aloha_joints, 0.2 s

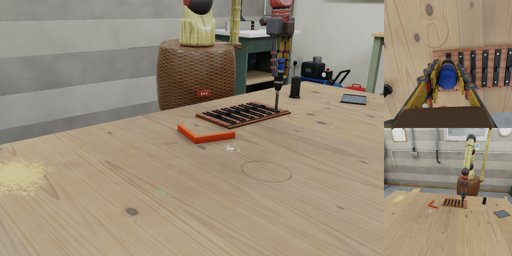R joints -22 10 32 99 1 35 -6, 521 200 162, 5 4 -100, 44 -90 -1, 31. Torso joints 213. Base. Camera 1772 -334 389, -93 17 -32, 17 98 2
[-0.377, 0.181, 0.560, 1.735, 0.024, 0.607, -0.107, 0.23, 0.213, 0.000, 0.000, 0.000]

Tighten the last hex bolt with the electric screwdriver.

[-0.377, 0.176, 0.561, 1.740, 0.023, 0.608, -0.106, 0.00, 0.213, 0.000, 0.000, 0.000]
